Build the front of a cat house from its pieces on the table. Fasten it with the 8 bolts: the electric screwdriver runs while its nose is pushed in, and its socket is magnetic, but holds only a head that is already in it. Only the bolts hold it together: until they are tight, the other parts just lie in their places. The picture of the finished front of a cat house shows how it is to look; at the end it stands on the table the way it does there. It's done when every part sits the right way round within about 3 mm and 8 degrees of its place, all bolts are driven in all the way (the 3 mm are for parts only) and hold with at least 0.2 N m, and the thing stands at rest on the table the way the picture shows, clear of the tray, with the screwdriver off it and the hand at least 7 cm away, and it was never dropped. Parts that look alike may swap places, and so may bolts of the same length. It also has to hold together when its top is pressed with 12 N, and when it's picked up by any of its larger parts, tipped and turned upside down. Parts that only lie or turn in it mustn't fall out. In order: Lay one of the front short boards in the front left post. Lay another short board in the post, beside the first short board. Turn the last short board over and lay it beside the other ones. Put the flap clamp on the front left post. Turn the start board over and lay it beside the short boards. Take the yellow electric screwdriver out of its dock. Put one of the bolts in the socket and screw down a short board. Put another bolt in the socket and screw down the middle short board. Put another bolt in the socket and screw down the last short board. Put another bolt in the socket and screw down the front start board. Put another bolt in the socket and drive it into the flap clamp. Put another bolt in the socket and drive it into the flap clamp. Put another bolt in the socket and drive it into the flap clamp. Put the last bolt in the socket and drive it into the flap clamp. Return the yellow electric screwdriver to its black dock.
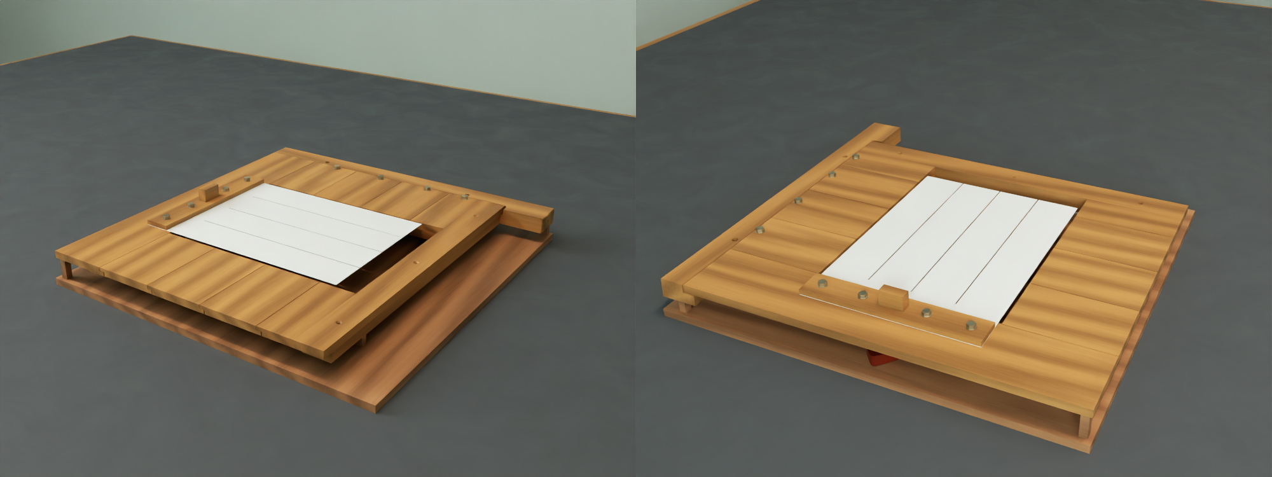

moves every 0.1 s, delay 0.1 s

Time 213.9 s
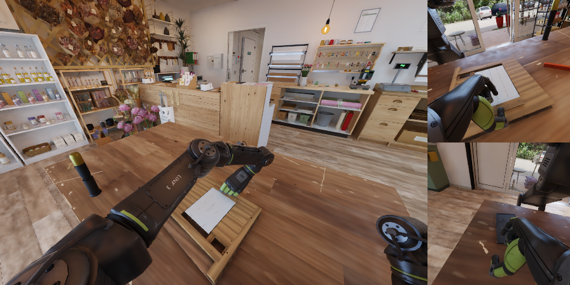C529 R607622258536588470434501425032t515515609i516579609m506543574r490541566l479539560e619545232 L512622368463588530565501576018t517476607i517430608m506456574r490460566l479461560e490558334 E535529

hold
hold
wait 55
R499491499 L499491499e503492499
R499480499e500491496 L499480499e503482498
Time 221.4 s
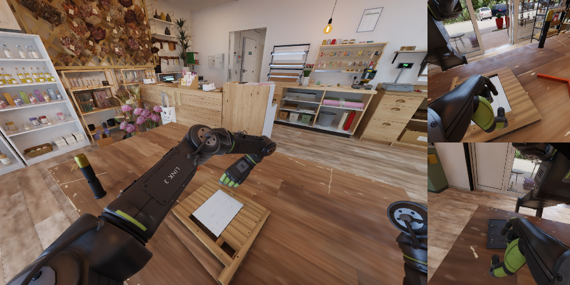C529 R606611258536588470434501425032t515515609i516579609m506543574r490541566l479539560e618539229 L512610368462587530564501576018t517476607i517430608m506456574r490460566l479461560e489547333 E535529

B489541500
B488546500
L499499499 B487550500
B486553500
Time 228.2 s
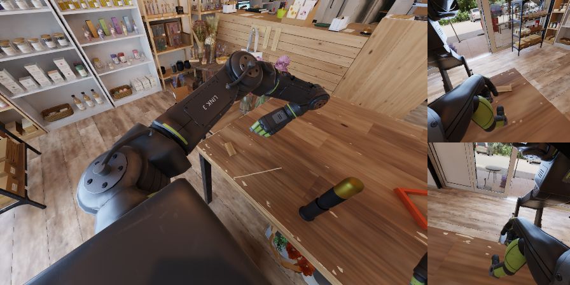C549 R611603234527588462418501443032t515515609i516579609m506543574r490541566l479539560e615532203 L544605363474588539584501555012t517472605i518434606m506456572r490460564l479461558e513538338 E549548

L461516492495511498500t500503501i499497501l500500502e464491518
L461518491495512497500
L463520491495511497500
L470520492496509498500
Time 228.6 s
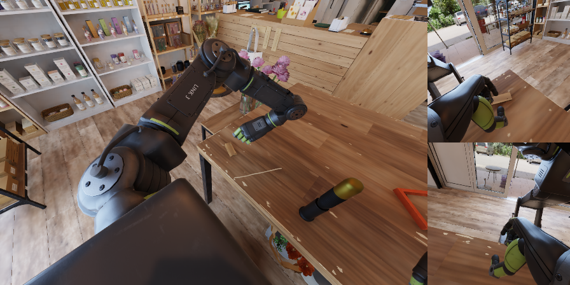C549 R611604234527588462417501444032t515515609i516579609m506543574r490541566l479539560e616532203 L529612360483591537592501540016t517474606i517432607m506456574r490460566l479461559e497534346 E549548

L480518495497506499500
L489514497498503500500
L496509498e496511503
L499503499
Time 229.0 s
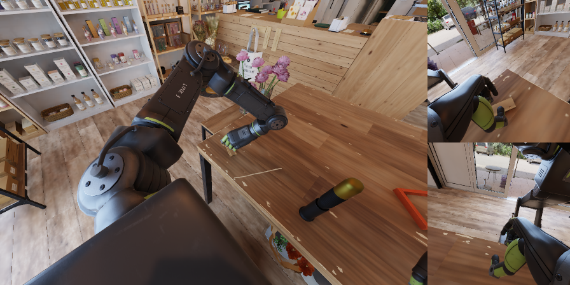C549 R612604234527588462418501443032t515515609i516579609m506543574r490541566l479539560e616532203 L520621357489593534595500530016t517474606i517432607m506456574r490460566l479461560e489537349 E549548

hold
L500499500
hold
hold
hold
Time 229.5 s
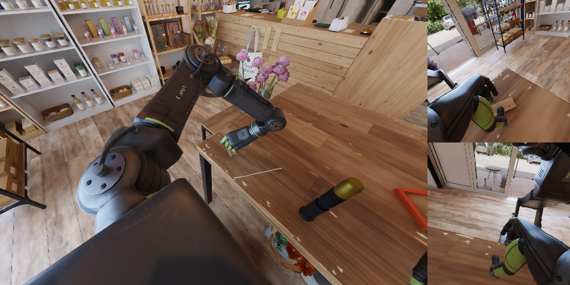C549 R612603234527588462418501443032t515515609i516579609m506543574r490541566l479539560e616532203 L520622357489593534595500531016t517474606i517432607m506456574r490460566l479461560e488539350 E549548

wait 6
L499501499
L499505499
L500511499
L500517498
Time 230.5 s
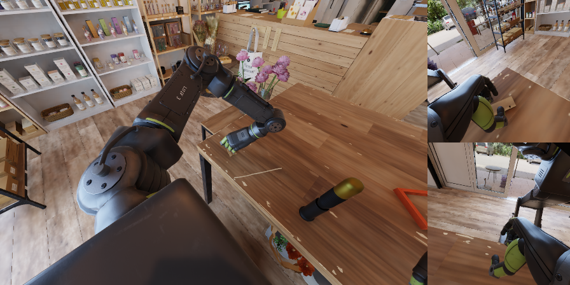C549 R612603234527588462418501443032t515515609i516579609m506543574r490541566l479539560e616532203 L520623357489593534595500531016t517474606i517432607m506456574r490460566l479461560e489539350 E549548

L499518498
L499515499
L499509499
L499505499
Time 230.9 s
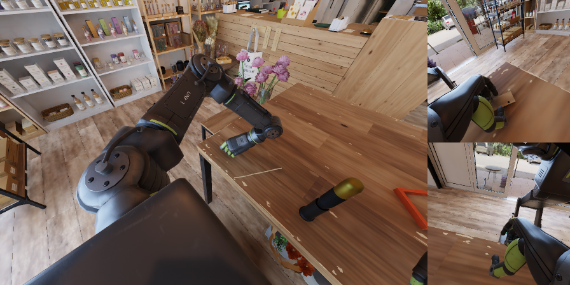C549 R612603234527588462418501443032t515515609i516579609m506543574r490541566l479539560e616532203 L520631357489593534595501531016t517474606i517432607m506456574r490460566l479461560e491544350 E549548

hold
L500500499
Lt500495500i500505500
hold
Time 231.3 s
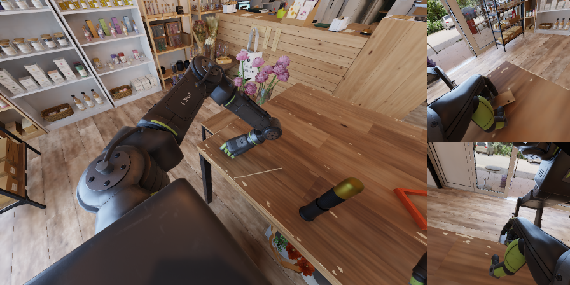C549 R612603234527588462418501443032t515515609i516579609m506543574r490541566l479539560e616532203 L520632357489593534595500531016t517474606i517432607m506456574r490460566l479461560e491545350 E549548

hold
Lt500501500i500501500
Lt500499499i500503499m500500499r500500499l500500499
Lt500496498i501505498m500500497r500500497l500500497
hold
Lt500494497i501507497m500500497r500500497l501500497
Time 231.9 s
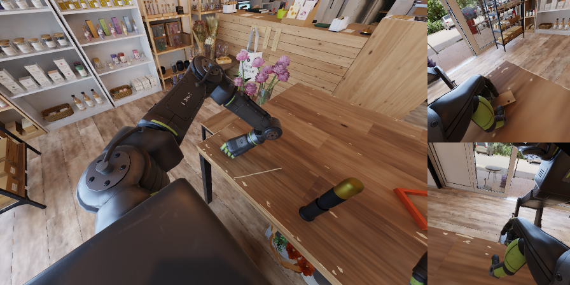C549 R612603234527588462418501443032t515515609i516579609m506543574r490541566l479539560e616532203 L520632357489593534595500531012t517472607i517435608m506456573r490460565l479461558e491545350 E549548

Lm500500497r500500497l501500498
Lm500500497l500500498
Lm500500497r500500497l500500498
Lm500500497l500500498
L499497500m500500497r500499497l500499498
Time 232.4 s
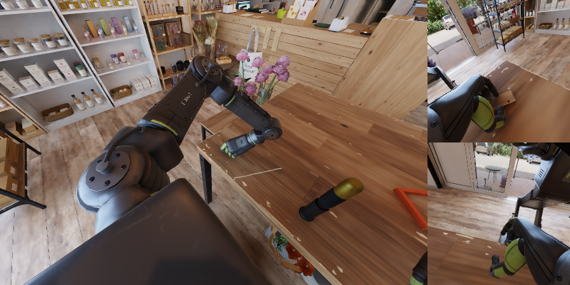C549 R612603234527588462418501443032t515515609i516579609m506543574r490541566l479539560e616532203 L520632357489593534595500531012t517472607i517435608m507456568r490460561l479461555e491545350 E549548

L499495500m500500497l500499498
L499487499m500500497r500499498
L499476499r500499498l500499499
L500466499m500499498l500499499
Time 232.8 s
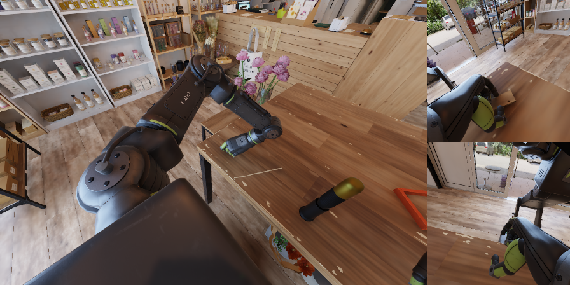C549 R612603234527588462418501443032t515515609i516579609m506543574r490541566l479539560e616532203 L520629357489593534595500530012t517472606i517435608m507456564r490459558l479460552e490544350 E549548

L500462499r500499499
L500467499r500499499e494481498
L499476500
L499486500
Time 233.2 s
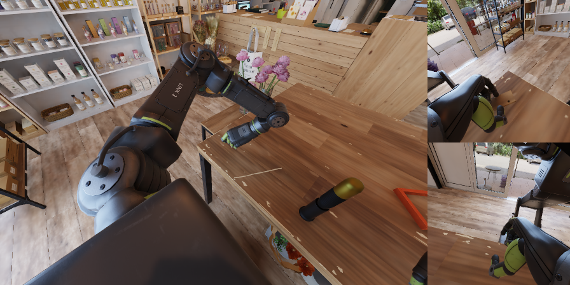C549 R612603234527588462418501443032t515515609i516579609m506543574r490541566l479539560e616532203 L520615357489593534595500530012t517472606i517435608m507455563r490458556l479459551e486536350 E549548

hold
Lr499499500
L500499499
hold
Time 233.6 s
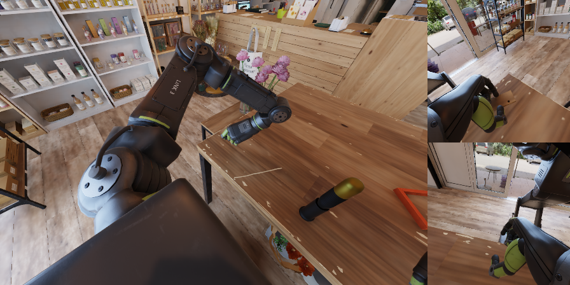C549 R612603234527588462418501443032t515515609i516579609m506543574r490541566l479539560e616532203 L520612357489593534595500531012t517472606i517435608m507455563r490457556l479459551e486534350 E549548

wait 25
E499499
E486497
E460491
E426484
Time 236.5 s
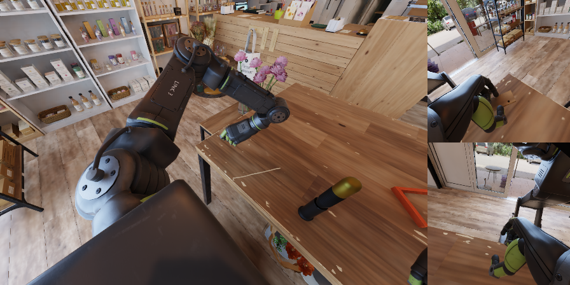C549 R611603237528588462419501441032t515515609i516579609m506543574r490541566l479539560e617532206 L516612357488593534594500533012t517472606i517435608m507455563r489457556l478459551e482534349 E548548

E395477
E374472
E369471
E381474
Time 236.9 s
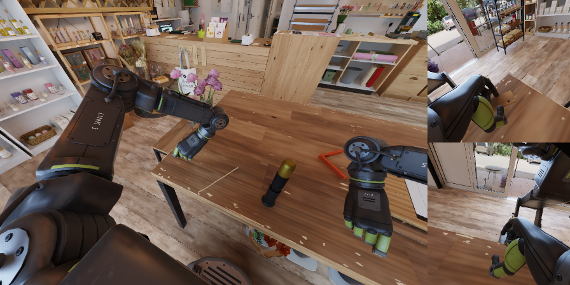C543 R598605282542588478452501412032t515515609i516579609m506543574r490541566l479539560e616534256 L461614351475593525571500570012t517472606i517435608m507455563r489457556l478459551e433536329 E522542

E407480
E443488
hold
hold
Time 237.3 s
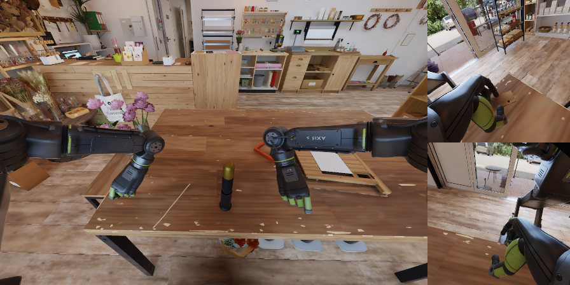C538 R571607314547588495488501401032t515515609i516579609m506543574r490541566l479539560e597536297 L418616326467593514540500592012t517472606i517435608m507455563r489457556l478459551e401538296 E500538

hold
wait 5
Rt501503498i501497499
R498498500500501501500t500501500i500499500 L502498499502501499500
R496497502499502503500t500503499i500497499m500500499r500500498l500501498 L505497500504501498500
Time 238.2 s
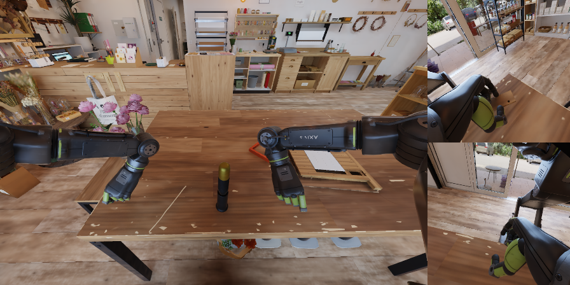C538 R569607315547588496490501401030t516516608i516578608m506543574r490541566l479539560e596536299 L416616325467593513538500592012t517472606i517435608m507455563r489457556l478459551e399538294 E499537

R492495504498505507500t500505499i500495498m500500497r500500497l500500497 L509495501508502497500
R488494506497508510500i501495498r500500497 L514493502512503495500
R485492508497510512500t501507498i501494498m500500497r500500497l500500497 L518492502515504494500
R484492510497510513500t501499500i500501501m500500503r500500502l500500502 L520491503517504493500
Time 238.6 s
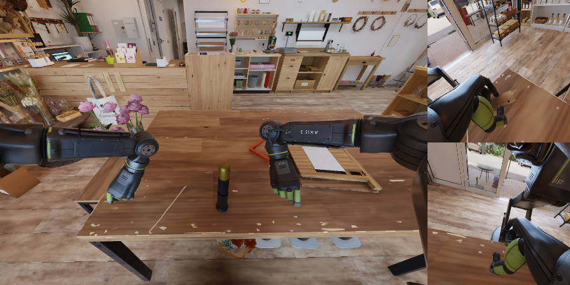C538 R564605318536593489481496402023t516521607i517573607m506544571r490541563l479539557e596537299 L421614326473592528541485590012t517472606i517435608m507455563r489457556l478459551e397536292 E499537

R483491511496511514500r500500502 L520492503517505492500
R483492511496511514500 L519492503517506492500
R482492510496511514500r500500502 L519492503516506492500e492494491
R482492510496511514500 L519492503516506491500
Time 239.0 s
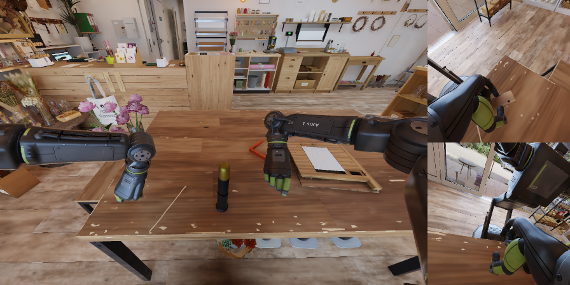C538 R556602322514597480468485407025t517519607i517574608m506544574r490541565l479539559e596540300 L430611329486584552545459579012t517472606i517435608m507455563r489457556l478459551e393534288 E499537

R482492510496511514500 L520493503516507491500
R483492510497511514500 L519493503515508491500
R483492510497512514500 L519492504515508491500
R483492510496511514500 L519493504515508491500
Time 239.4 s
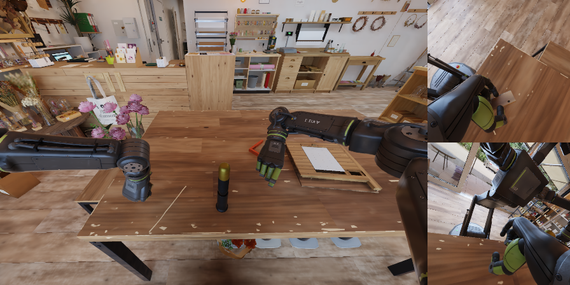C538 R547599327490596474457472414025t517519607i517574608m506544574r490541566l479539559e595544301 L439608331503571570545436562012t517472606i517435608m507455563r489457556l478459551e390533284 E499537

R482493510496511514500 L519494504514509491500
R482493509497511514500 L519493504514510491500
R482493509497511514500 L519493504514510491500
R483493509496511514500 L519493504513510491500
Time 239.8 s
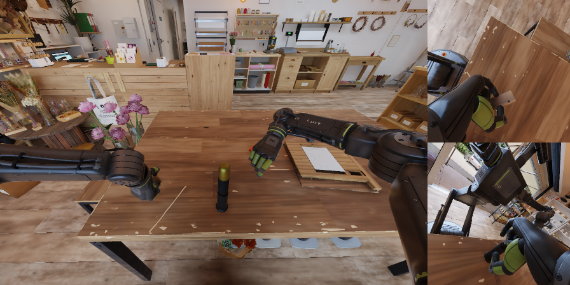C538 R539596331466590472451457424025t517519607i517574608m506544574r490541566l479539559e595549301 L448604334521553582542419541012t517472606i517435608m507455563r489457556l478459551e386536281 E499537

R483493509496511514500 L519494505513511491500
R482493509496511514500 L519494505513512491500
R482493508496511514500 L519494505512512491500
R482493508497511514500 L519493506511512491500
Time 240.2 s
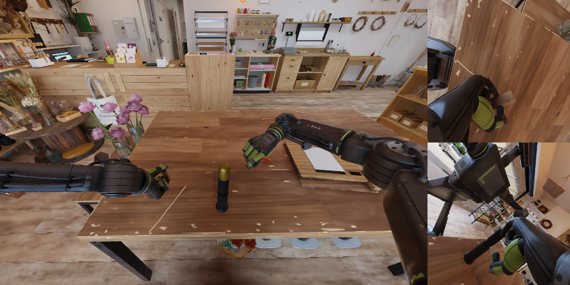C538 R530593336444578474450443435025t517519607i517574608m506544574r490541566l479539559e596554301 L457601337541533585536408518012t517472606i517435608m507455563r489457556l478459551e383540278 E499537

R482493508497512515500 L519493506511512491500
R482494509496512515500 L519494506511513491500
R482494509496511515500 L520494506510514491500
R481494509496511514500e501513499 L520493507510514491500
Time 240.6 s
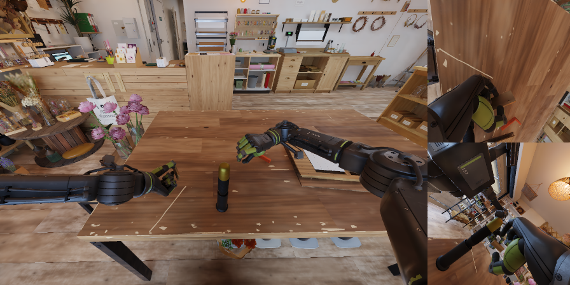C538 R521590340425563481454429447025t517519607i517574608m506544574r490541566l479539559e597560300 L466598340559513580524403497012t517472606i517435608m507455563r489457556l478459551e380545276 E499537

R481493508496512514500 L520492507510514492500e499507500
R482493507496512514500e501515496 L519493507509515492500
R484492507497511514500 L521491508509516492500
R485499506497509512500 L520496507508516493500
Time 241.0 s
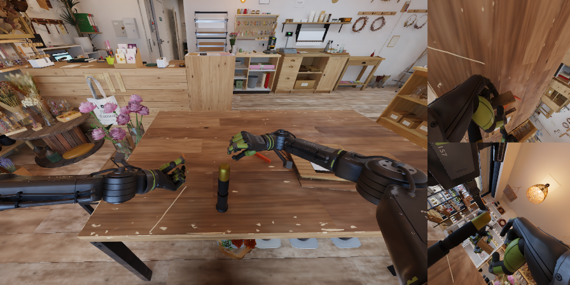C538 R512587345411545492462417459025t517519607i517574608m506544574r490541566l479539559e598567300 L476595343575494565510403480012t517472606i517435608m507455563r489457556l478459551e380550276 E499537

R488497504498507509500 L520493507507516493500
R492497502499504505500 L521492508507516493500
R497498500499502503500 L521492508507517494500
L521492508507517494500
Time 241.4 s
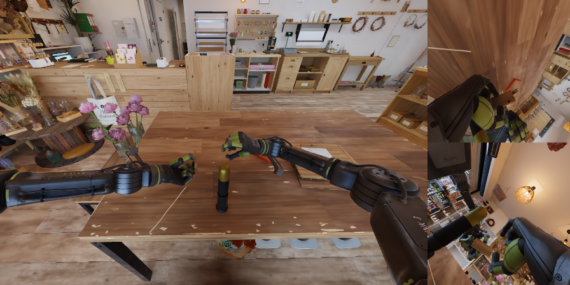C538 R508586347406535498468412465025t517519607i517574608m506544574r490541566l479539559e597572299 L486592346587479544493405469012t517472606i517435608m507455563r489457556l478459551e382553279 E499537

L521492509506517495500
L521493509505518495500t500494498
L520492508505517496500
L519493507504516496500
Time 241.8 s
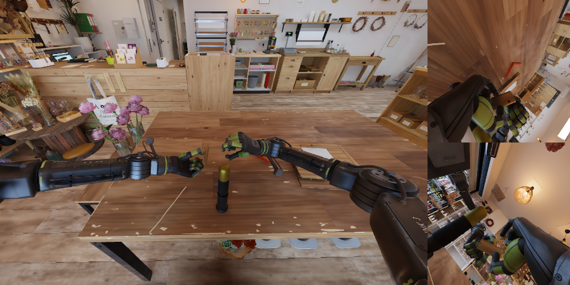C538 R508586347406534499469412465025t517519607i517574608m506544574r490541566l479539559e597573298 L495589349594470518477409465012t517472607i517435608m507455563r489457556l478459551e388554286 E499537

L515493505503512497500
L510495503502508499500
R500498499
L501498499501501500500
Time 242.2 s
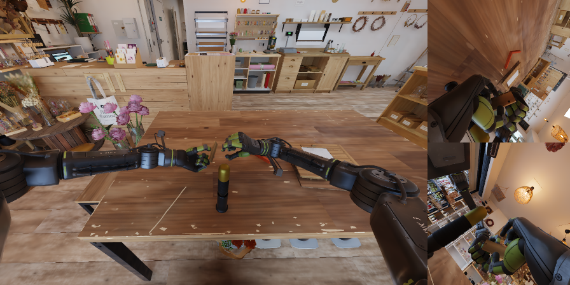C538 R508586347406534499469412465025t517519607i517574608m506544574r490541566l479539559e597573298 L501586351594466502469411466012t517472607i517435608m507455563r489457556l478459551e394554292 E499537

L500499499
hold
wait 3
Lt501494497
hold
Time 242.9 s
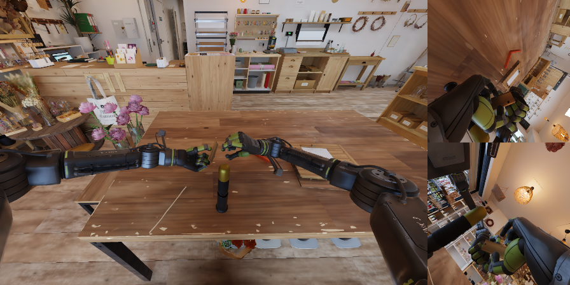C538 R508586347406534499469412465025t517519607i517574608m506544574r490541566l479539559e597573298 L501586351594466502469412465012t517472607i517435608m507455563r489457556l478459551e395554293 E499537

hold
hold
hold
hold
hold
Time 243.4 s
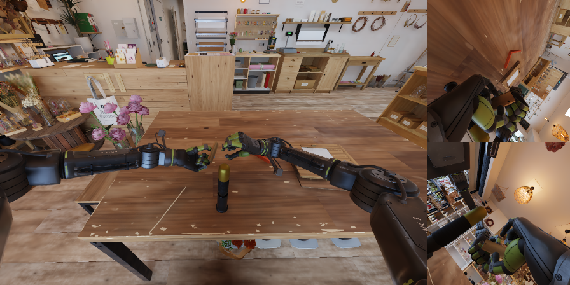C538 R508586347406534498469412465025t517519607i517574608m506544574r490541566l479539559e597573298 L501586351594466502469412465012t518472607i517435608m507455563r489457556l478459551e395554293 E499537

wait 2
Lt499494497
hold
R497500500501502501500
R493501501501504502500
R488501501502505503500
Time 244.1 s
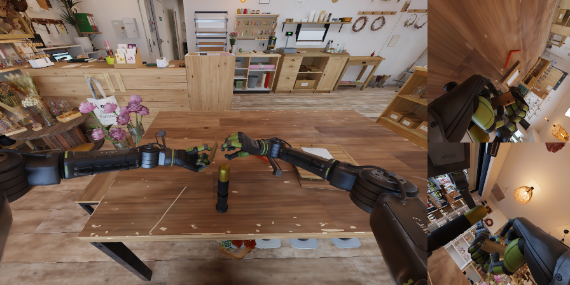C538 R507586347406533501469412465025t517519607i517574608m506544574r490541566l479539559e597573298 L501586351594466502469412465012t517472607i517435608m507455563r489457556l478459551e395554293 E499537

R485502502502506503500
R486502503501506503500
R489501503501504502500
R493500502
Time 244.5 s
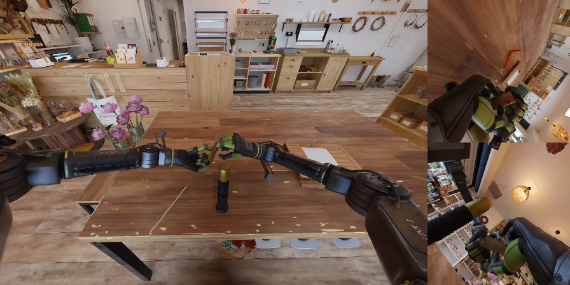C538 R501587349405529509470411466025t517519607i517574608m506544574r490541566l479539559e596576298 L501586351594466502469412465012t517472607i517435608m507455563r489457556l478459551e395554293 E499537

R496500501
R498499500
hold
hold
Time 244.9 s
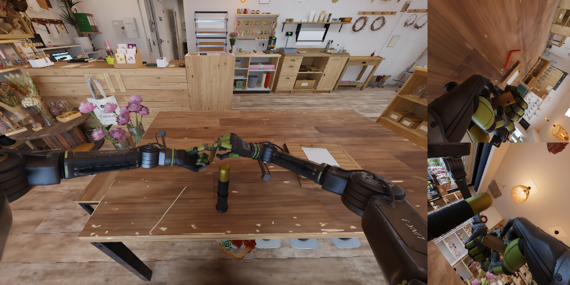C538 R499588350405529509470411466025t517519607i517574608m506544574r490541566l479539559e594577299 L501586351594466502469412465012t517472607i517435608m507455563r489457556l478459551e395554293 E499537

R500499499
Re498513497
hold
hold
R499498499
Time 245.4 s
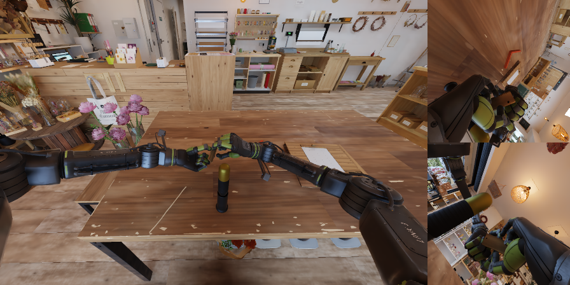C538 R499587350405529509470411466025t517519607i517574608m506544574r490541566l479539559e594580298 L501586351594466502469412465012t517472607i517435608m507455563r489457556l478459551e395554293 E499537

hold
R499499500t500505500i500495500
hold
Ri500495500
